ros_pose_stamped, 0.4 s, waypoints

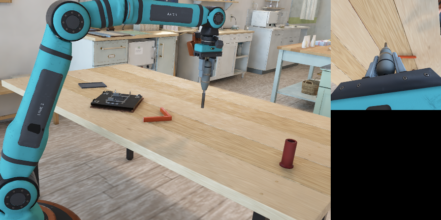R 760 -254 1003, 0 -1 -100, -97 26 0, 37. Base. Camera -368 -1021 1297, 72 62 -32, 67 -74 7
pose: {position: {x: 0.7602, y: -0.2540, z: 1.0025}, orientation: {x: 0.610, y: -0.792, z: 0.002, w: 0.003}}
gripper: {position: 0.0367}
base: {forward: 0.0000, left: 0.0000, turn_left: 0.000}

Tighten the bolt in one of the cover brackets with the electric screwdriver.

pose: {position: {x: 0.7717, y: -0.0781, z: 0.9937}, orientation: {x: 0.610, y: -0.792, z: 0.000, w: 0.001}}
gripper: {position: 0.0265}
base: {forward: 0.0000, left: 0.0001, turn_left: 0.000}
